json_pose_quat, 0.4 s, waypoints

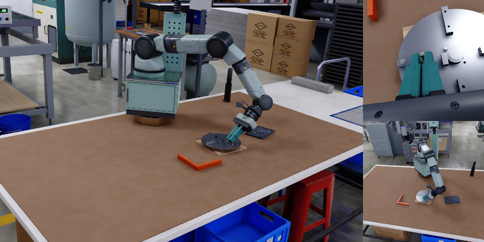R 279 393 50, 46 -59 -67, -78 -62 1, 6. Camera 1976 261 739, -94 -5 -35, -8 99 7
{"arm": {"position": [0.279, 0.393, 0.050], "rotation": [0.181, 0.824, -0.395, 0.365], "gripper": 0.006}}

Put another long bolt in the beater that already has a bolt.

{"arm": {"position": [0.279, 0.393, 0.048], "gripper": 0.000}}
